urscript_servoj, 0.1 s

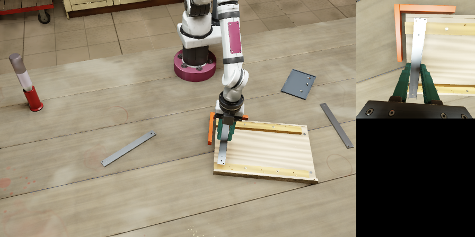R joints 3 40 102 -13 44 12, 409 -28 815, 0 -2 -100, 43 90 -1, 22. Camera 1045 -352 1668, -65 18 -74, 26 97 0
servoj([0.0592, 0.6950, 1.7880, -0.2222, 0.7679, 0.2106])
rq_move(184)

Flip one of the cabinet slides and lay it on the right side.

servoj([0.0250, 0.7261, 1.7535, -0.2082, 0.7614, 0.1719])
rq_move(201)
